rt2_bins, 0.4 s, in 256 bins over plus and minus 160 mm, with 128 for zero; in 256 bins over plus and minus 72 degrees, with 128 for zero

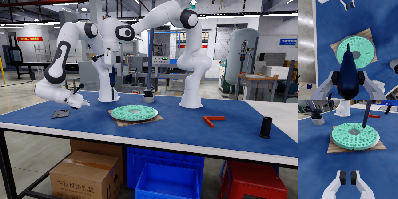R 505 -266 97, -50 78 -37, 84 54 0, 10. L 469 -115 298, 1 0 -100, -97 -25 -1, 36. Camera 1406 326 380, -95 -21 -24, -22 97 1

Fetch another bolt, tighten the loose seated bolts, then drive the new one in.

0 118 94 124 109 116 146 223 114 193 105 128 128 128 170
